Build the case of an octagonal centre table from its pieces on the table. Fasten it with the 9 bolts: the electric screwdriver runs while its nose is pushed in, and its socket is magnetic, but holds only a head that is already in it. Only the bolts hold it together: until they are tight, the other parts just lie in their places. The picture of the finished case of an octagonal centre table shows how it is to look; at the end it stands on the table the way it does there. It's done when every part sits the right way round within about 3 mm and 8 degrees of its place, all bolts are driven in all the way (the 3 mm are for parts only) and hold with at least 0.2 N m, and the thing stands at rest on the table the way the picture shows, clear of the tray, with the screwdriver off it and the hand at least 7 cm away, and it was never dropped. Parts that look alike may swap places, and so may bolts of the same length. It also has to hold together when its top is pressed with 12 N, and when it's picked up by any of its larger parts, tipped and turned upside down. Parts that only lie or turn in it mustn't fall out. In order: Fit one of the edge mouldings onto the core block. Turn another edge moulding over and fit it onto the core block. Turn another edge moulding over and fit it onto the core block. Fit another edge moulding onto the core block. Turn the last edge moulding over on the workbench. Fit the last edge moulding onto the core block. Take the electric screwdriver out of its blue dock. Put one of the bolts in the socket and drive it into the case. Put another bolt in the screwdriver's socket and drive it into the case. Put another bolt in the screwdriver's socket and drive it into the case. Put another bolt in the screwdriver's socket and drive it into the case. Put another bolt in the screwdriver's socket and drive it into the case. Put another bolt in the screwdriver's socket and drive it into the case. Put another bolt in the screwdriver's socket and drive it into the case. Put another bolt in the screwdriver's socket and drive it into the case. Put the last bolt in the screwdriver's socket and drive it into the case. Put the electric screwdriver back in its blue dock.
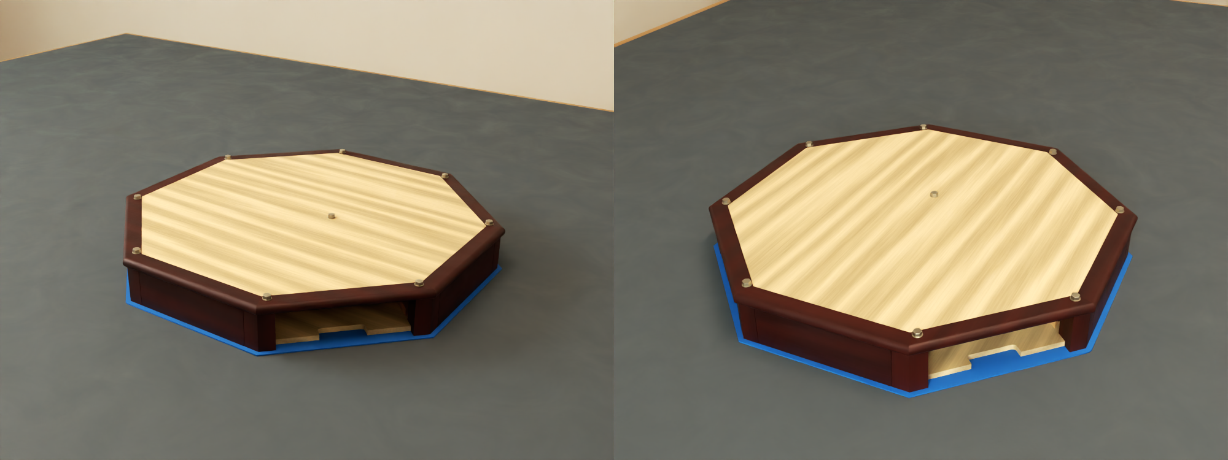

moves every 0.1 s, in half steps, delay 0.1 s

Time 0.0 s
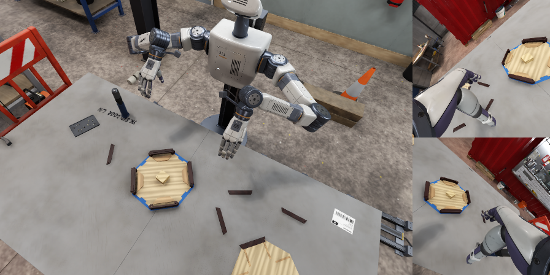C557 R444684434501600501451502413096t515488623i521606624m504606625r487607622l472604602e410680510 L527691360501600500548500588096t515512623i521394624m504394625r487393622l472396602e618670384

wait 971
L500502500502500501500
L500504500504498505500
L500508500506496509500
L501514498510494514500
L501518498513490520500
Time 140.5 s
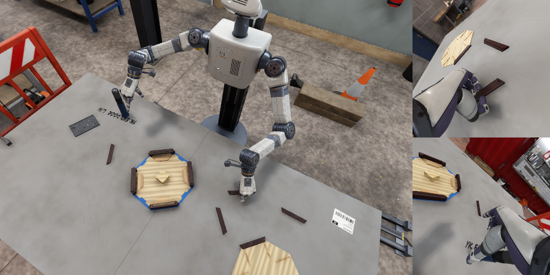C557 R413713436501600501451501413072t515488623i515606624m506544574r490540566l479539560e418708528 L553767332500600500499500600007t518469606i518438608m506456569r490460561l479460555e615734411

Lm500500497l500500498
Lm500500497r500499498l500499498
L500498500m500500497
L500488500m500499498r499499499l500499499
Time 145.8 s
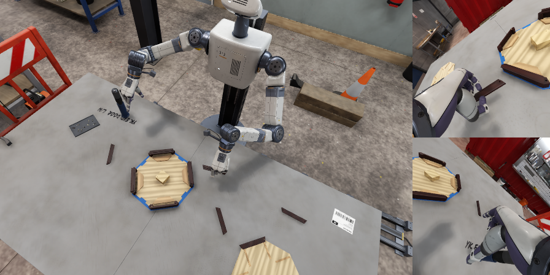C557 R413713436501600501451501413072t515488623i515606624m506544574r490540566l479539560e418708528 L516744354496600498532503595008t518469607i518438608m506455563r490457556l478458551e598733406

L405502557498522503500
L405502557498522503500
L406504560499522504500e442500508
L404504559499522504500
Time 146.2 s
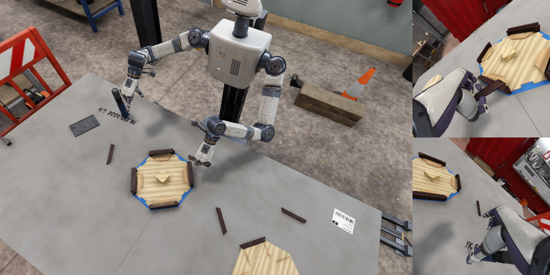C557 R413713436501600501451501413072t515488623i515606624m506544574r490540566l479539560e418708528 L496745366493600498545505589008t518469607i518438608m506455563r490457556l478458551e586734408

L408506557498520503500e453482491
L419522550498520503500
L437542542498520503500
L460554531501514503500
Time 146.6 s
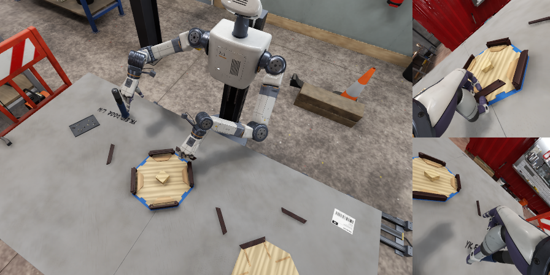C557 R413713436501600501451501413072t515488623i515606624m506544574r490540566l479539560e418708528 L479748377491600498557507582008t518469607i518438608m506455563r490457556l478458551e576732407

L482546517501508503500e504510512
L495526504
hold
hold
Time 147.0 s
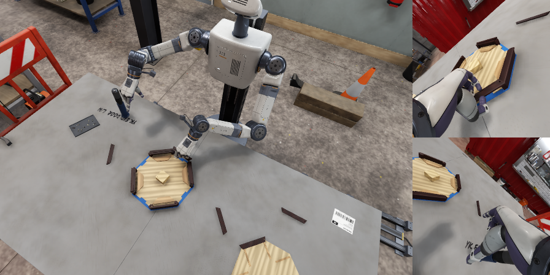C557 R413713435501600501451501413072t515488623i515606624m506544574r490540566l479539560e418708528 L475755380490599498562508578008t518469607i518438608m506455563r490457556l478458551e575734410

L500500500
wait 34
L500502500
L499508497
L501516496503498499500
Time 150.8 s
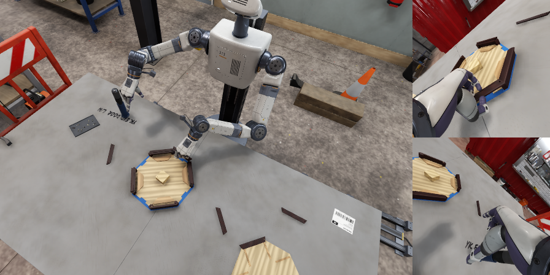C557 R413713436501600501451501413072t515488623i515606624m506544574r490540566l479539560e418708528 L475755380489599498562508578008t518469607i518438608m506455563r490457556l478458551e575734410

L499518494
L499516494
L498510496502500501500
L499504497
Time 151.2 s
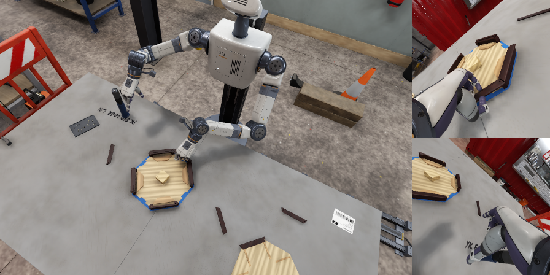C557 R413713436501600501451501413072t515488623i515606624m506544574r490540566l479539560e418708528 L475759379490599500561507579008t518469607i518438608m506455563r490457556l478458551e575735411

L498502496
hold
hold
L498502499
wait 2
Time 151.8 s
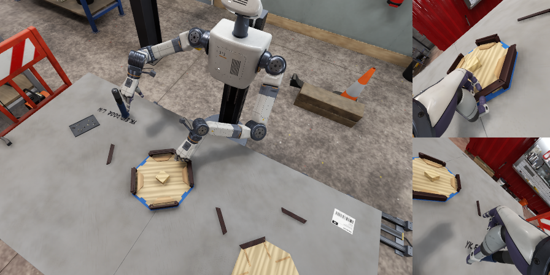C557 R413713436501600501451501413072t515488623i515606624m506544574r490540566l479539560e418708528 L474759379489599500561506579008t518469606i518438608m506455563r490457556l478458551e575735411

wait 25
Lt498497499
hold
hold
Lt499497499
L500502500
hold
hold
hold
hold
hold
hold
hold
L500500500500502500500
L499500502499504502500
L499498502
L499498502499502502500
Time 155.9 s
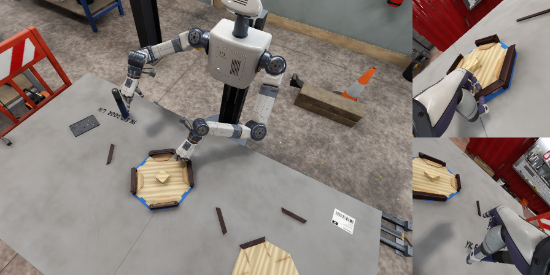C557 R413713436501600501451501413072t515488623i515606624m506544574r490540566l479539560e418708528 L474759379489599500562507578008t517469607i518438608m506455563r490457556l478458551e575735411

L499500502
hold
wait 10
Lt500497498
hold
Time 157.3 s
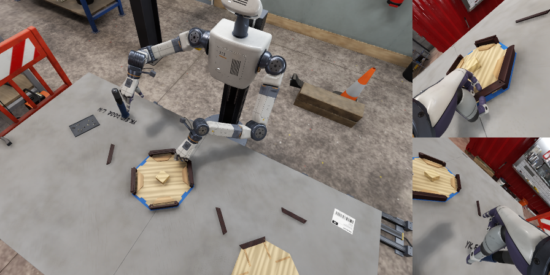C557 R413713436501600501451501413072t515488623i515606624m506544574r490540566l479539560e418708528 L474759379488599500562508578008t517469607i518438608m506455563r490457556l478458551e576735411

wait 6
Li501506497
hold
hold
hold
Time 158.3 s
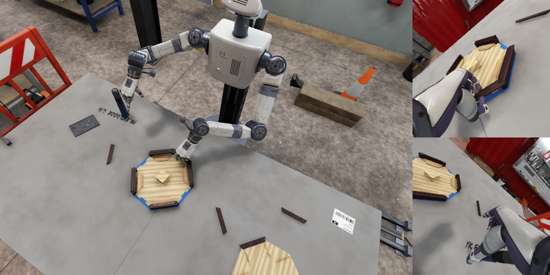C557 R413713436501600501451501413072t515488623i515606624m506544574r490540566l479539560e418708528 L474759379488599500562508578008t518469607i518438608m506455563r490457556l478458551e576735411

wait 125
Li501505498
hold
hold
Li501506497
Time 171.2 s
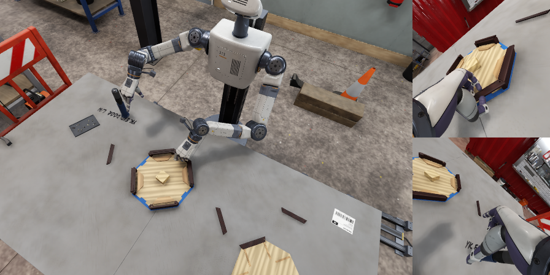C557 R413713436501600501451501413072t515488623i515606624m506544574r490540566l479539560e418708528 L474759379488599500562508578007t518469606i518438608m506455563r490457556l478458551e576735411

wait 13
Lt500498499i501504498
Lt500499500i500501500
Lt500502500i500498500
Lt500504501i500496500
Lt499506501i499493499m500500501r500501501l500500501
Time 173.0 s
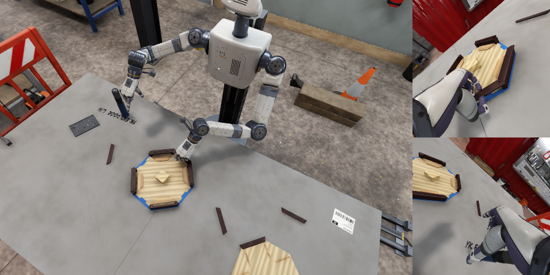C557 R413713436501600501451501413072t515488623i515606624m506544574r490540566l479539560e418708528 L474759379488599500562508578009t518470606i518437608m506455563r490457556l478458551e576735411

Lt499504500i499495500m500501505r500502503
Lm500502507r500503504l501502505
Lt500500499m500501507r500501506l500501503
Lm500500506l501503504
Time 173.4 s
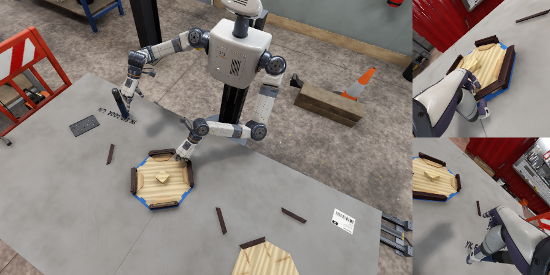C557 R413713436501600501451501413072t515488623i515606624m506544574r490540566l479539560e418708528 L474759379488599500562508578016t517475607i517431608m506457569r490460560l479460554e576735411

Lr500500502l501502503
L501494498i500500499r500500502
L502476497r500500502
L512456493m500500501r500500502l500499501
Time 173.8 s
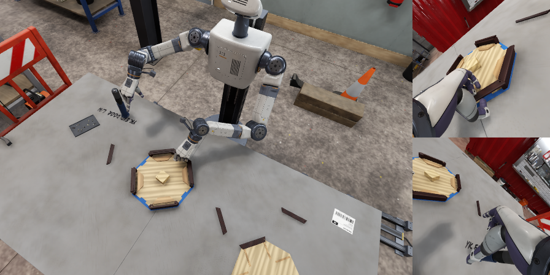C557 R413713436501600501451501413072t515488623i515606624m506544574r490540566l479539560e418708528 L474758379488599500562508578016t517475606i517431608m506457574r490460564l479462558e576735411

L533440483r500500502
L557440471499498497500l500499501
L580460459499496497500
L594484452502496497500t500501500l500500501
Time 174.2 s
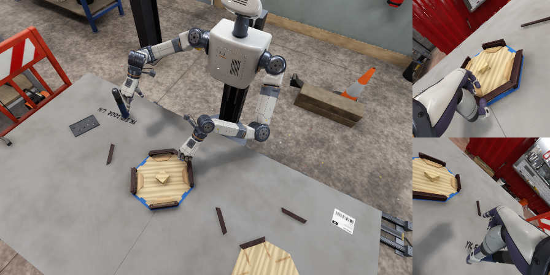C557 R413713436501600501451501413072t515488623i515606624m506544574r490540566l479539560e418708528 L482747375489599499562508578016t517475606i517431607m506457574r490459566l479461559e579732407

L601500449502496497500e588494483
L601500444
L598502445499496497500
L599500443i500499500
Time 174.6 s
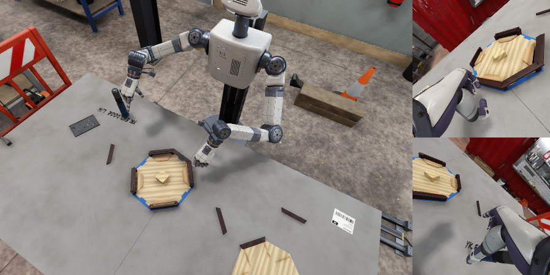C557 R413713436501600501451501413072t515488623i515606624m506544574r490540566l479539560e418708528 L501746364490600500560506580017t517475606i517431607m506457574r490459566l479461560e595731404

L601498444501496498500
L602498443502496497500
L603502445
L604504447499498497500
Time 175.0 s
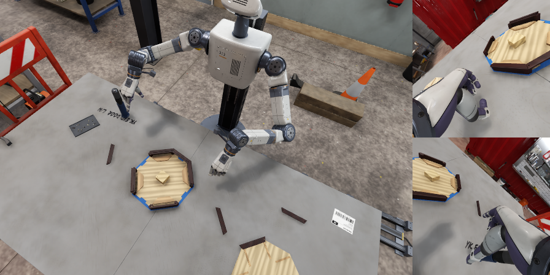C557 R413713436501600501451501413072t515488623i515606624m506544574r490540566l479539560e418708528 L521746353492600500558505581017t517476606i517430607m506457574r490459566l479461560e611728403

L605504449499496497500
L603500448499496497500
L603498445499496497500
L600496446499496497500t500501500
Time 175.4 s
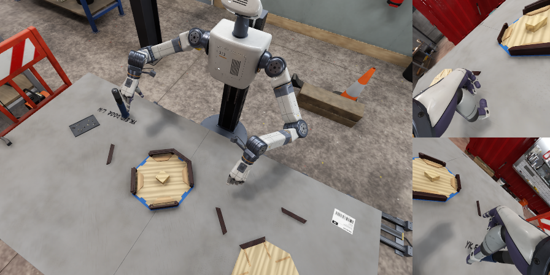C557 R413713436501600501451501413072t515488623i515606624m506544574r490540566l479539560e418708528 L542747343494600499556504583017t517476606i517430607m506457574r490459566l479461560e626723405

L599500448
L601500449501498498500
L601498449502496497500
L598496449i500499500
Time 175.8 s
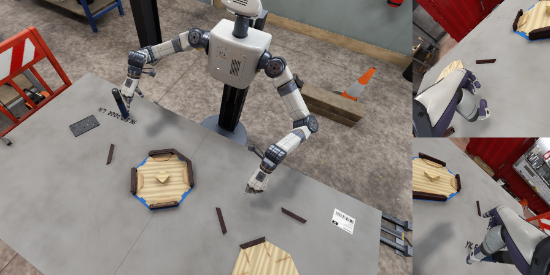C557 R413713436501600501451501413072t515488623i515606624m506544574r490540566l479539560e418708528 L562746332495600500555503584018t517476606i517430607m506457574r490459566l479461560e637717407

L600500446499496497500
L604502444499496497500
L604500444499496497500
L603498445499496497500t500501500
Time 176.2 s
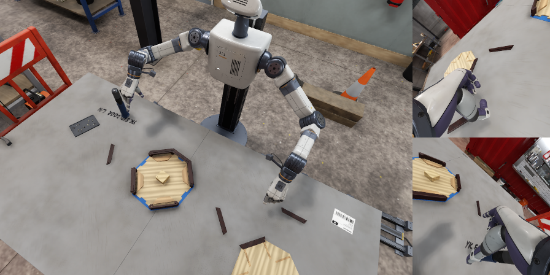C557 R413713436501600501451501413072t515488623i515606624m506544574r490540566l479539560e418708528 L583746322497600500552501585019t517476606i517429607m506457574r490459566l479461560e644711409

L600498446
L596506448499496497500
L590528454499496497500
L576552461501496496500
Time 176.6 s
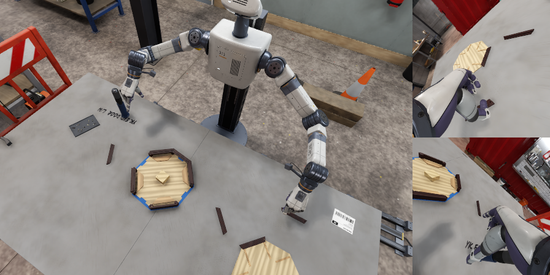C557 R413713436501600501451501413072t515488623i515606624m506544574r490540566l479539560e418708528 L602747311498600500550501586020t517477606i517429607m506457574r490459566l479461560e645708408

L555574471
L532580480499498497500
L515568491
L506550499
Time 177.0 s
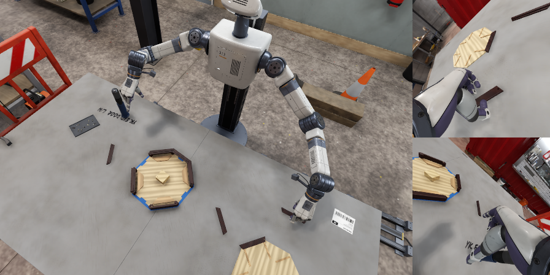C557 R413713435501600501451501413072t515488623i515606624m506544574r490540566l479539560e418708528 L612761306500600501549500587020t517477606i517429607m506457574r490459566l479461560e642710406

L500526500
hold
hold
hold
hold
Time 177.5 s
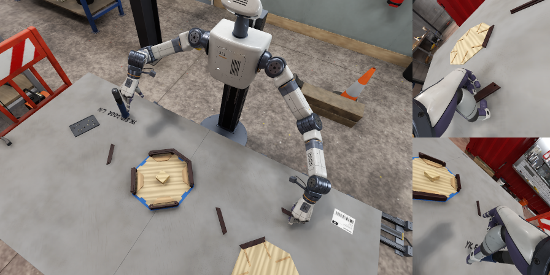C557 R413713436501600501451501413072t515488623i515606624m506544574r490540566l479539560e418708528 L613765306500600500549500587020t517477606i517429607m506457574r490459566l479461560e640712406

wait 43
L502506501
L503514499
L502514501
L500510500
